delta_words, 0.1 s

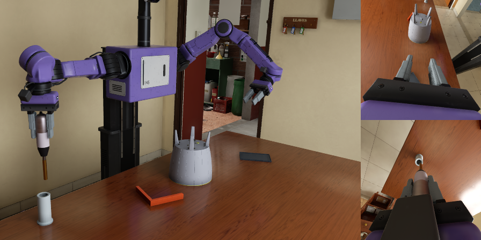R -393 328 1024, 1 100 1, 99 -1 13, 36. L 341 338 1679, -61 58 -54, -67 0 75, 40. Base. Camera 619, 1 26 97, 100 -4 0

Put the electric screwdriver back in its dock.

R left 7 down 14 near 4 tipaway 0 close 11 L away 1 tipaway 0 B500500500
